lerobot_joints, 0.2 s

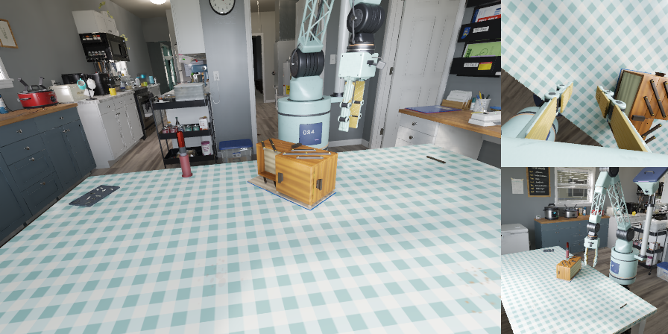R joints -6 24 144 -15 12 163, 475 28 207, 0 -5 -100, 60 -80 4, 63. Torso joints 155. Base. Camera 1327 -423 430, -92 7 -39, 10 99 -6
{"j1.pos": -5.9, "j2.pos": 24.4, "j3.pos": 144.2, "j4.pos": -14.8, "j5.pos": 12.2, "j6.pos": 163.1, "grip.pos": 36, "t1.pos": 155.0, "forward.pos": 0.0, "left.pos": 0.0, "turn_left.pos": 0.0}

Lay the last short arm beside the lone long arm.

{"j1.pos": -11.6, "j2.pos": 25.4, "j3.pos": 143.7, "j4.pos": -8.3, "j5.pos": 11.9, "j6.pos": 155.9, "grip.pos": 39, "t1.pos": 155.0, "forward.pos": 0.0, "left.pos": 0.1, "turn_left.pos": 0.0}
